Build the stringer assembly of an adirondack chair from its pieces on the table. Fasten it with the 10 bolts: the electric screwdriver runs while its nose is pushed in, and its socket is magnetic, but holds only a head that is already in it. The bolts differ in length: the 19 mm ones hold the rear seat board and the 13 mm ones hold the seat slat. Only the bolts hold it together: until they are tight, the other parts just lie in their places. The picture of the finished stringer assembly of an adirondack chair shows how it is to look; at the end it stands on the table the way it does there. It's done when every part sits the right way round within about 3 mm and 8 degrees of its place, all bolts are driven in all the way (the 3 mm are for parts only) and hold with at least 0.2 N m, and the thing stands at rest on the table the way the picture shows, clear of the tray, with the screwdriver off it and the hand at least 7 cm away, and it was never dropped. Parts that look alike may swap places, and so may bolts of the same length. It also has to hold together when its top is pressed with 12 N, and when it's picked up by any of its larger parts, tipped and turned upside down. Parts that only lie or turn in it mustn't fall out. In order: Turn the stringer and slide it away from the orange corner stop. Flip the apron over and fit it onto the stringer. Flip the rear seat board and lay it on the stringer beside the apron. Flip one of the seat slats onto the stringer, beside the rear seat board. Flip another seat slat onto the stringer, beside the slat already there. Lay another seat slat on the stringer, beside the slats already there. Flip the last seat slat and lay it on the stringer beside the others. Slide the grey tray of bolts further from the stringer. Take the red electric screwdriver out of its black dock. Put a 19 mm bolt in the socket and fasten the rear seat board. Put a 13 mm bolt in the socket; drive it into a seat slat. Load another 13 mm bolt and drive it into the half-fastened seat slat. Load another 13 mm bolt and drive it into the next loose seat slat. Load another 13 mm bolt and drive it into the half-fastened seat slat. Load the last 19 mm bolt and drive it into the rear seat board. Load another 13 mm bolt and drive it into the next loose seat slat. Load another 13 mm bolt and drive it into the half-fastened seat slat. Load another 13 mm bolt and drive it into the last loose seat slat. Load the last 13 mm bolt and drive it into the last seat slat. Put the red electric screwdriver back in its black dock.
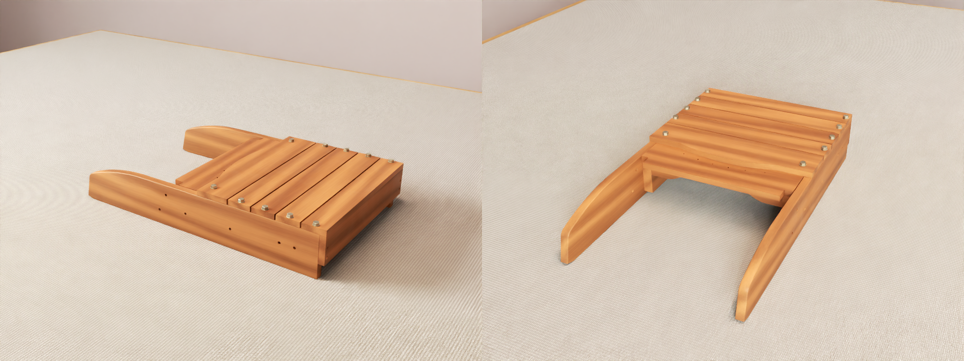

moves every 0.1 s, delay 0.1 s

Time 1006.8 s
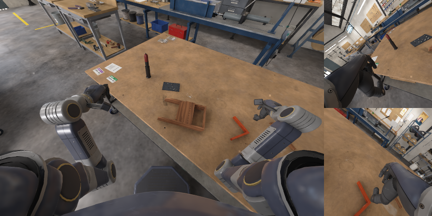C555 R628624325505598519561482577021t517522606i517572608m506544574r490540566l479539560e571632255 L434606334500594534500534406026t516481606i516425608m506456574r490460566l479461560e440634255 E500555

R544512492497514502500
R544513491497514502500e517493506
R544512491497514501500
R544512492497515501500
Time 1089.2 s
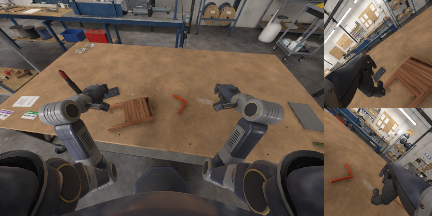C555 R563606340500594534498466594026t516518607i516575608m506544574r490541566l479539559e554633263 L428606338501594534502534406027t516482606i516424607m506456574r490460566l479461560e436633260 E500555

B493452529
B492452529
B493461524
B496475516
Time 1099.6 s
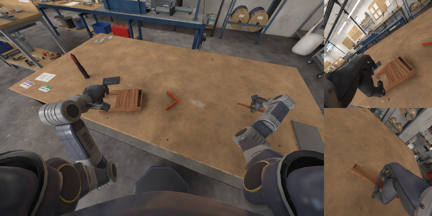C555 R657657359500600501543499590011t517529606i518566607m506545562r490543556l479542551e588610285 L432604337500594534500534406027t516482606i516424607m506456574r490460566l479461560e438632258 E500555

R500495499
hold
hold
hold
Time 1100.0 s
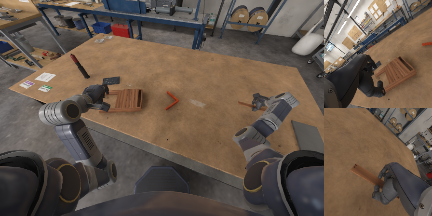C555 R657654359500600501543499590011t517529606i518566607m506545562r490543556l479542551e589609285 L432604337500594534500534406027t516482606i516424607m506456574r490460566l479461560e438632258 E500555

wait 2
R495496498500499500500
R489492496501498500500
R480487494502497499500
R472482492503496499500e484519487
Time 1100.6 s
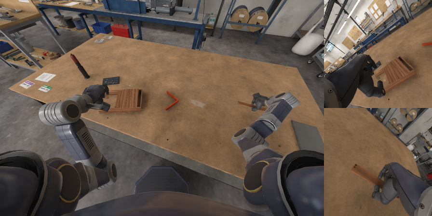C555 R655653358500600501542499591011t517529606i518566607m506545562r490543556l479542551e587611284 L432604337500594534500534406027t516482606i516424607m506456574r490460566l479461560e438632258 E500555

R465477491504495499500
R462474490504495500500
R459473489504495500500
R458474489504494500500
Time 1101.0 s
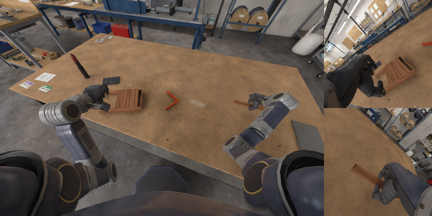C555 R641644355501600507536493593011t517529606i518566607m506545562r490543556l479542551e579619278 L432604337500594534500534406027t516482606i516424607m506456574r490460566l479461560e438632258 E500555

R459475488504494500500
R459474488504494500500
R459474488504494500500
R459474489505494500500
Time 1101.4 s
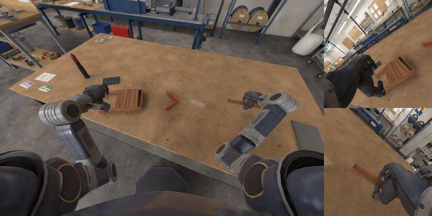C555 R623632350502599514527486595011t517529606i518566607m506545562r490543556l479542551e571625272 L432604337500594534500534406027t516482606i516424607m506456574r490460566l479461560e439632258 E500555

R460474489505494499500
R460474489504494499500
R460475489504494500500
R460475489504495500500
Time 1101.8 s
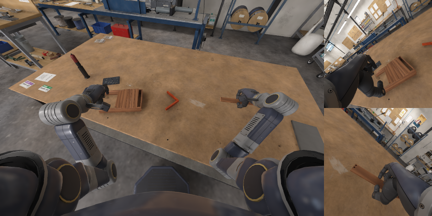C555 R606621346503598521519479596011t517529606i518566607m506545562r490543556l479542551e565629268 L432604337501594534500534406027t516482606i516424607m506456574r490460566l479461560e439632258 E500555

R460475489504495500500
R459475489504494500500
R460474489504494500500
R461474489504494499500
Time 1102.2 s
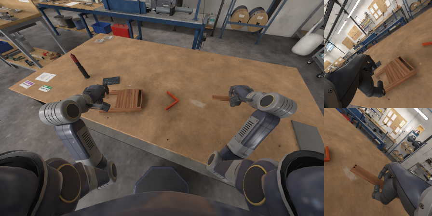C555 R588611341501596527511473596011t517529606i518566607m506545562r490543556l479542551e562630265 L432604337501594534500534406027t516482606i516424607m506456574r490460566l479461560e439632258 E500555

R463476490504494499500
R467478491504495500500
R475483493503496500500
R483489495t501511495
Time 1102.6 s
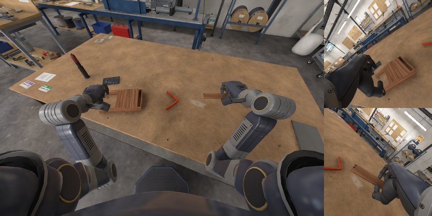C555 R572600337501594533502467594011t517529606i518566607m506545562r490543556l479542551e560630267 L432604337501594534500534406027t516482606i516424607m506456574r490460566l479461560e439632258 E500555

R491495497
hold
hold
R501499499
hold
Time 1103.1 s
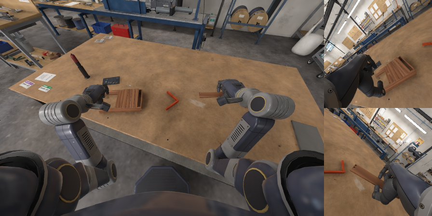C555 R567597336500594534501466594011t517529606i518565607m506545562r490543556l479542551e560629269 L432604337501594534500534406027t516482606i516424607m506456574r490460566l479461560e439632258 E500555

B499503494
B497509480
B494517463
B492524449
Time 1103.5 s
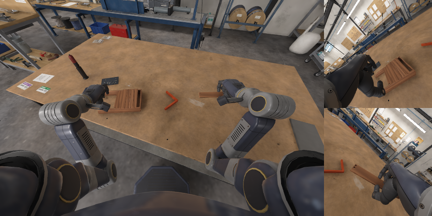C555 R568598335500594534502466594011t517529606i518565607m506545562r490543556l479542551e560629267 L433604338501594534498534406027t516482606i516424607m506456574r490460566l479461560e438632258 E500555

B491529440
B491532435
B491531436
B491527443
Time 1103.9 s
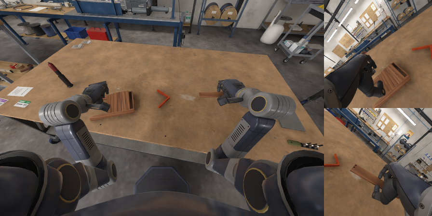C555 R568596336500594534502466594011t517529606i518565607m506545562r490543556l479542551e560628269 L432603338501594534498534406027t516482606i516424607m506456574r490460566l479461560e438631260 E500555

B493521454
B495514469
B498507486
hold
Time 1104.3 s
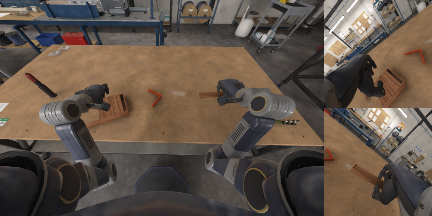C555 R570598338500594534500466594011t517529606i518565607m506545562r490543556l479542551e564630270 L435605337501594534500534406027t516482606i516424607m506456574r490460566l479461560e442633259 E500555

hold
hold
hold
hold
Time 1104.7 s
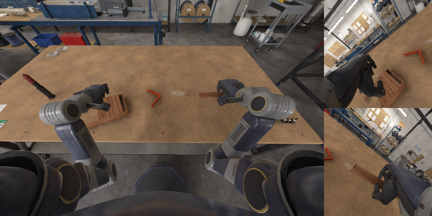C555 R570598338499594534499466594011t517529606i518565607m506545562r490543556l479542551e563630270 L435605337500594534501534406027t516482606i516424607m506456574r490460566l479461560e442633258 E500555

Ri502488495
hold
hold
hold
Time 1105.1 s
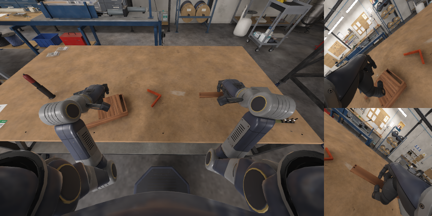C555 R570598338499594534499466594011t517529606i518565608m506545562r490543556l479542551e564630271 L435605337500594534501534406027t516482606i516424607m506456574r490460566l479461560e442633258 E500555

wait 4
R498500500500500502500 L501500500500500498500i500501500
R494502501499499504500 L504501501499501495500t500495500i501505499m500500499r500500499l500500499
R488504503498498508500 L508502503498502490500t500491498i501509497m500500497r500500497l500500497
R481507505498498514500 L512504506498503484500t501487497i502512496
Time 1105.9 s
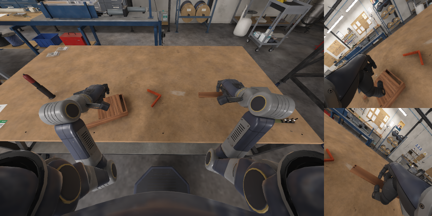C555 R568599339497594534500466594011t517529606i518565608m506545562r490543556l479542551e563630271 L435605337504594534502534406025t516481606i516426607m506456574r490460566l479461560e442633258 E500555

R476509507498497518500 L515506509497504480500t501489497i501510497m500500497r500500497l501500497
R473511508497496520500 L518507510496504477500t500505502i499495503m500500503r500500502l500500502
R471512509496496522500 L519508510496504475500m500500502l500500502
R470514509496496523500 L519509510496504474500r500500502
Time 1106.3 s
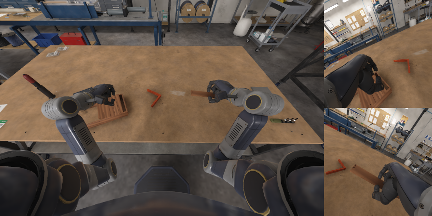C555 R557602342472592529503471596011t517529606i518565608m506545562r490543556l479542551e561631268 L443608341532590528506528404009t517470604i518436605m506456571r490460563l479461557e442632260 E500555

R470514509497496522500 L520510510496504474500m500500501r500500502l500500501
R470514509497496522500 L520510511496505474500t500501500
R470514509496497522500 L520510511496505474500
R469514510496497522500 L520510511496504475500m500500501
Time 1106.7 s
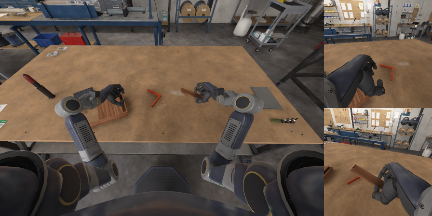C555 R543608346441578520506479598011t517529606i518565608m506545562r490543556l479542551e558633262 L453612346566572520508519402021t517479607i517428608m506456574r490460566l479461559e444633258 E500555

R469514510497496522500 L521510511496504475500
R469514509497496523500 L522511511497504475500
R469515509496497523500 L522511511496504474500
R469515510497497522500 L522511511496504474500
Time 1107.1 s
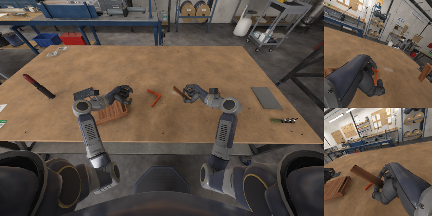C555 R528614350417555512505487599011t517529606i518565608m506545562r490543556l479542551e556634256 L463616351590542511507510401021t517479607i517428608m506456574r490460566l479461559e446633256 E500555

R468515510497496522500 L523510510496504476500
R468515509497496522500 L525509509496503478500
R470515508497497521500 L530507507497503481500
R473514507497497519500 L535504504498502486500
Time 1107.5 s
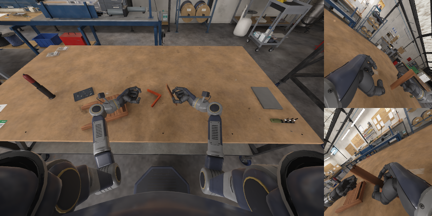C555 R514619354403524504502495600011t517529606i518565608m506545562r490543556l479542551e555634253 L474619356600507503503502400021t517479607i517428608m506456574r490460566l479461559e447634255 E500555

R478510506497498515500 L538501502499501492500
R484506504498499511500 L539498500
R491503501499499506500 L533497499
R496501500 L523498499
